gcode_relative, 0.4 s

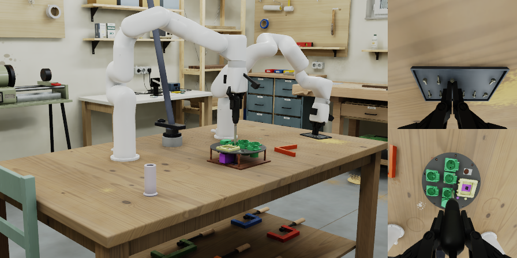R 423 -18 250, 1 -1 -100, 12 -99 1, 31. L 367 720 30, -5 -21 -98, 97 -26 0, 2. Camera 1681 -1496 498, -70 69 -18, 70 72 0

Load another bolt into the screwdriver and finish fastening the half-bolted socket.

T1 G91 G1 X-0.6 Y-0.1 Z-5.1 A0.0 B0.0 C0.0 S0.0
T2 G91 G1 X2.8 Y-18.0 Z15.6 A-0.3 B-3.4 C-3.8 S0.1
